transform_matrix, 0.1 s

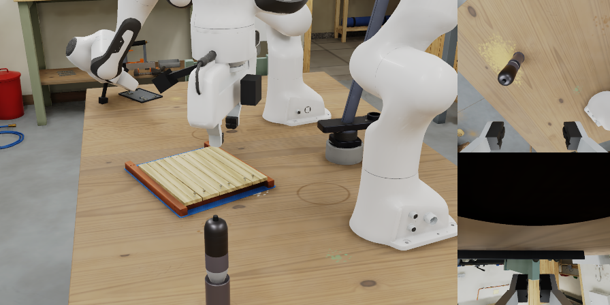R 552 -719 33, -63 -40 -67, 53 -85 0, 11. L 438 542 330, 0 0 -100, -50 -86 0, 60. Camera 587 1299 625, -18 -90 -40, -98 21 -2
right matrix: 0.562 0.534 -0.631 0.552 0.358 -0.845 -0.396 -0.719 -0.746 -0.003 -0.666 0.033; gripper: 0.011
left matrix: 0.864 -0.503 0.000 0.438 -0.503 -0.864 0.001 0.542 0.000 -0.001 -1.000 0.330; gripper: 0.060

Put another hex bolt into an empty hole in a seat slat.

right matrix: 0.586 0.493 -0.643 0.552 0.330 -0.870 -0.366 -0.720 -0.740 0.003 -0.672 0.031
left matrix: 0.864 -0.503 0.001 0.438 -0.503 -0.864 0.001 0.542 0.000 -0.002 -1.000 0.330
